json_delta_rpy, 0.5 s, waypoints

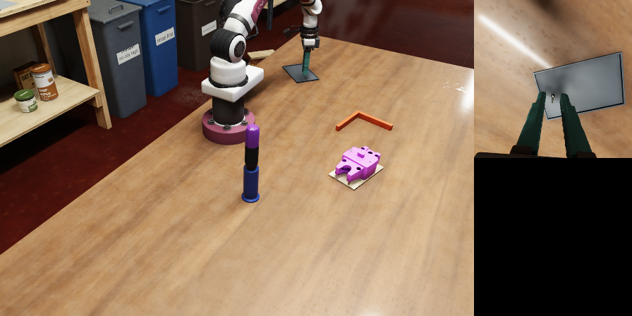R 57 461 797, 0 0 -100, -51 86 0, 22. Camera 630 -968 1528, -42 68 -61, 85 53 0

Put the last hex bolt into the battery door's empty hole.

{"arm": {"position": {"x": 0.3, "y": -0.1, "z": -23.9}, "grip": 0.15}}
